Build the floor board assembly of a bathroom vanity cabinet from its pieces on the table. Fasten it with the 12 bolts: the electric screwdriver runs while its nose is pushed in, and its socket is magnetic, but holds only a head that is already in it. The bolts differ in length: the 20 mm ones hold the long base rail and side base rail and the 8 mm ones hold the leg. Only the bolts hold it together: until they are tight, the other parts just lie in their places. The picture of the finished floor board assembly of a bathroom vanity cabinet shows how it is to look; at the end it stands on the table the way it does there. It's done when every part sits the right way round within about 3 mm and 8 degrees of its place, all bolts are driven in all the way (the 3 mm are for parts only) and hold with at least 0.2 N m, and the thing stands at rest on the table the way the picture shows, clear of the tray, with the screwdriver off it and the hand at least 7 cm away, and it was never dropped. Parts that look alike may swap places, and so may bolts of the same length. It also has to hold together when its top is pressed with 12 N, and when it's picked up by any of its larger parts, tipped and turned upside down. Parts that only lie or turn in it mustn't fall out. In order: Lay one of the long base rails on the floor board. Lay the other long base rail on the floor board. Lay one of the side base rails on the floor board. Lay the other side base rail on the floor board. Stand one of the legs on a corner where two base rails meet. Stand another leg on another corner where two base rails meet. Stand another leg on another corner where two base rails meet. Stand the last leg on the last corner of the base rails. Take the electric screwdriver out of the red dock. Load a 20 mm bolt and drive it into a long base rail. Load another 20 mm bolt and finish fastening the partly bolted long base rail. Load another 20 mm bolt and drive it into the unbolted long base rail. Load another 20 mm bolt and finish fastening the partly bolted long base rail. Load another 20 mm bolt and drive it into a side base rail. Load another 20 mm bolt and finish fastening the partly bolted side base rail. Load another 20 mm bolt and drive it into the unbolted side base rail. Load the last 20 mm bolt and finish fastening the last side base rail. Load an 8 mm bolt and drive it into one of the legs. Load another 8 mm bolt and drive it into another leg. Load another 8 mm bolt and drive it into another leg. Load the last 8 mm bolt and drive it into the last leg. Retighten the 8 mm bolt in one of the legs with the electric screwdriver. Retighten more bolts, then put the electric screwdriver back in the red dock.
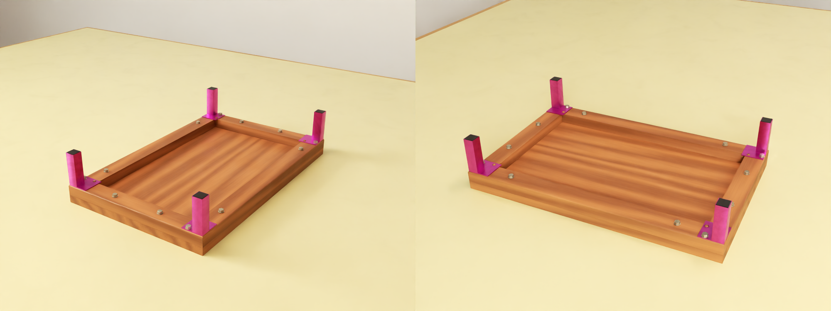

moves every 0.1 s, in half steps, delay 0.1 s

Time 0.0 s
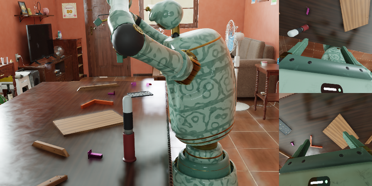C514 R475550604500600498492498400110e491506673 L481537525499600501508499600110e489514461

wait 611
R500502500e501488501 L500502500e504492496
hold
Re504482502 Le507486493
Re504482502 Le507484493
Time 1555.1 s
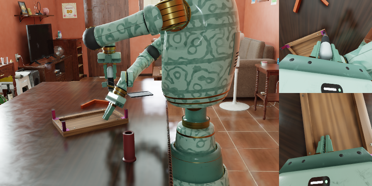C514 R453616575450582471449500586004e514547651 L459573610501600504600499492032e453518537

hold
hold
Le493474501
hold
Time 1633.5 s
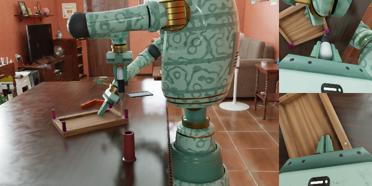C514 R444616591445582483470500595004e516546656 L474568571501600504600499492032e447505504

hold
hold
hold
hold
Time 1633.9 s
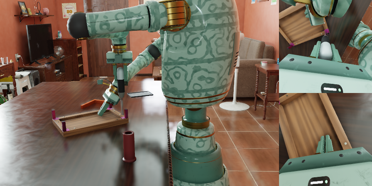C514 R444616591445582483470500595004e516546656 L474568571501600504600499492032e447505504

hold
hold
hold
hold
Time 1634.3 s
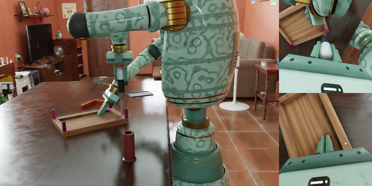C514 R444616591445582483470500595004e516546656 L474568571501600504600499492032e447505504

hold
hold
hold
hold
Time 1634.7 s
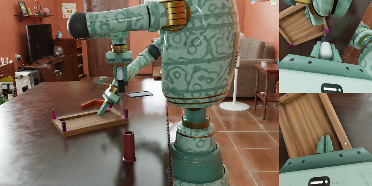C514 R444616591445582483470500595004e516546656 L474568571501600504600499492032e447505504

hold
hold
hold
hold
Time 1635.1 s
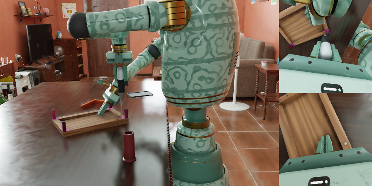C514 R444616591445582483470500595004e516546656 L474568571501600504600499492032e447505504

hold
hold
hold
hold
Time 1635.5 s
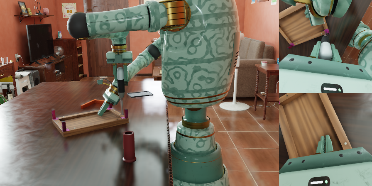C514 R444616591445582483470500595004e516546656 L474568571501600504600499492032e447505504

hold
hold
hold
hold
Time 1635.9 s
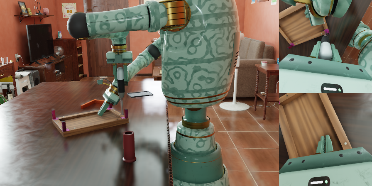C514 R444616591445582483470500595004e516546656 L474568571501600504600499492032e447505504

hold
hold
hold
hold
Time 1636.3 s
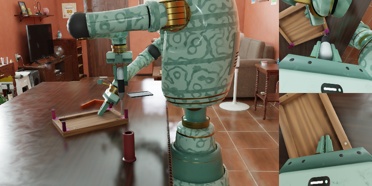C514 R444616591445582483470500595004e516546656 L474568571501600504600499492032e447505504

hold
hold
hold
hold
